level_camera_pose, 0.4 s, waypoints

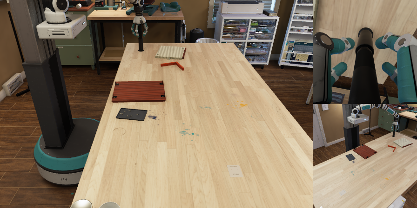R -135 599 2135, 3 100 0, -77 2 63, 66, tips 0 -40 146, 39 -13 147, 24 33 147, -25 34 147, -40 -13 147. Base. Camera 1505, 0 52 86, 100 0 0
R466650784503600500423502563066t500500500i500500500m500500500r500500500l500500500 B500500500

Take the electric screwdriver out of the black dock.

R466651783503600501423502563066t500499500i501500500
